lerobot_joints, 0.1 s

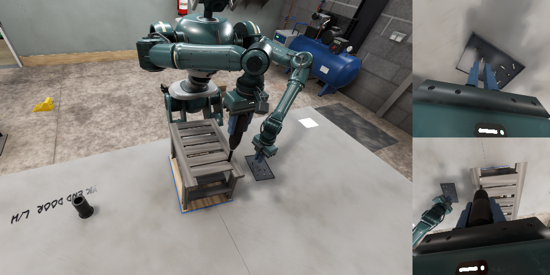R joints 106 20 -90 61 -80 102 -137, 566 -130 361, 1 0 -100, 0 -100 0, 37. L joints 93 18 -130 82 -80 52 156, 489 118 31, 0 0 -100, 99 12 0, 12. Torso joints 405. Base. Camera 914 -435 735, -63 36 -69, 41 90 10
{"right_j1.pos": 106.1, "right_j2.pos": 19.6, "right_j3.pos": -90.0, "right_j4.pos": 61.1, "right_j5.pos": -79.6, "right_j6.pos": 101.9, "right_j7.pos": -137.4, "right_grip.pos": 33, "left_j1.pos": 92.8, "left_j2.pos": 18.3, "left_j3.pos": -130.2, "left_j4.pos": 81.7, "left_j5.pos": -79.8, "left_j6.pos": 51.7, "left_j7.pos": 156.0, "left_grip.pos": 11, "t1.pos": 405.3, "forward.pos": 0.0, "left.pos": 0.0, "turn_left.pos": 0.0}

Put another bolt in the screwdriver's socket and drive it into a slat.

{"right_j1.pos": 105.7, "right_j2.pos": 19.6, "right_j3.pos": -90.1, "right_j4.pos": 61.1, "right_j5.pos": -79.5, "right_j6.pos": 101.7, "right_j7.pos": -137.5, "right_grip.pos": 0, "left_j1.pos": 92.8, "left_j2.pos": 18.3, "left_j3.pos": -130.1, "left_j4.pos": 81.6, "left_j5.pos": -79.7, "left_j6.pos": 51.8, "left_j7.pos": 155.9, "left_grip.pos": 11, "t1.pos": 405.1, "forward.pos": 0.0, "left.pos": -0.1, "turn_left.pos": 0.0}
